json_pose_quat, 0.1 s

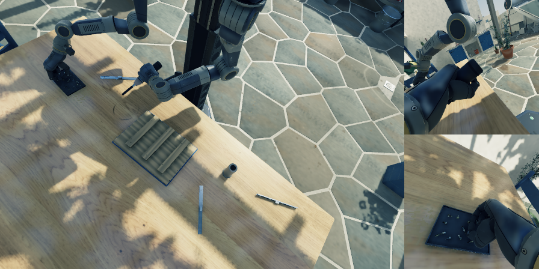R 491 -373 12, 6 21 -98, 97 -26 0, 0, tips 18 39 106, 19 52 108, 6 44 67, -10 41 60, -21 41 54. L 190 -88 64, -33 -39 -86, 11 89 -45, 0, tips 36 -65 102, 20 -35 71, 5 -34 71, -9 -29 67, -21 -29 66. Base. Camera 665 458 907, -42 -15 -89, -63 76 17
{"right": {"position": [0.491, -0.373, 0.012], "rotation": [0.065, -0.789, -0.605, -0.087], "gripper": 0.000, "thumb": [0.018, 0.039, 0.106], "index": [0.019, 0.052, 0.108], "middle": [0.006, 0.044, 0.067], "ring": [-0.010, 0.041, 0.060], "little": [-0.021, 0.041, 0.054]}, "left": {"position": [0.190, -0.088, 0.064], "rotation": [0.154, -0.090, -0.959, 0.218], "gripper": 0.000, "thumb": [0.036, -0.065, 0.102], "index": [0.020, -0.035, 0.071], "middle": [0.005, -0.034, 0.071], "ring": [-0.009, -0.029, 0.067], "little": [-0.021, -0.029, 0.066]}, "base": [0.000, 0.000, 0.000]}

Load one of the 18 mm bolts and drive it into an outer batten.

{"right": {"position": [0.492, -0.374, 0.013], "thumb": [0.019, 0.046, 0.103], "index": [0.021, 0.045, 0.104], "middle": [0.006, 0.045, 0.065], "ring": [-0.010, 0.042, 0.058], "little": [-0.021, 0.041, 0.053]}, "left": {"position": [0.190, -0.087, 0.065], "rotation": [0.151, -0.091, -0.960, 0.217], "thumb": [0.034, -0.072, 0.098], "index": [0.021, -0.044, 0.056], "middle": [0.005, -0.042, 0.057], "ring": [-0.011, -0.041, 0.053], "little": [-0.022, -0.041, 0.044]}}
